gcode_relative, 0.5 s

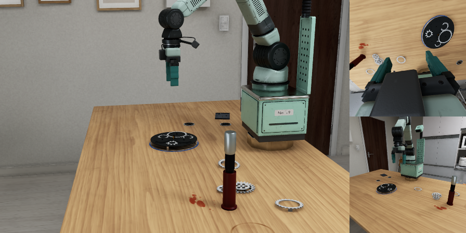R 438 132 320, 0 0 -100, 4 -100 0, 94. Camera 613 1656 594, -11 -96 -26, -99 12 -2

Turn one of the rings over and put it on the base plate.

G91 G1 X-38.6 Y16.7 Z-19.2 A0.0 B0.0 C24.3 S94.0
